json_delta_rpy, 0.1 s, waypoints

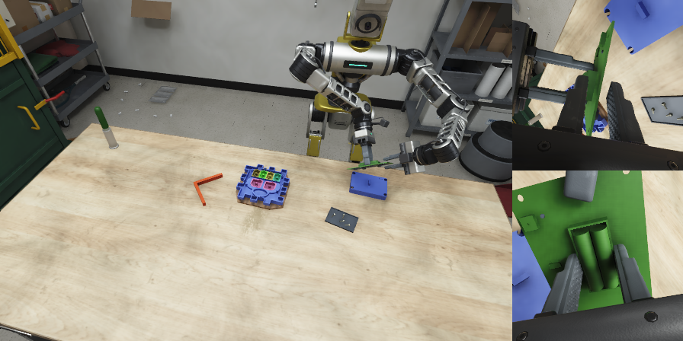R 479 68 181, 74 24 -63, 66 -47 59, 33. L 503 128 209, -41 -56 -72, 75 25 -61, 21. Base. Camera 1384 -214 983, -69 -12 -71, -17 99 0

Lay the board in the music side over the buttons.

{"right": {"position": {"x": -0.6, "y": 0.0, "z": 0.8}, "rotation": {"roll": 0.6, "pitch": -0.3, "yaw": 0.5}, "grip": 0.21}, "left": {"position": {"x": 13.8, "y": 18.3, "z": 22.7}, "rotation": {"roll": 0.0, "pitch": -0.2, "yaw": 0.1}}}
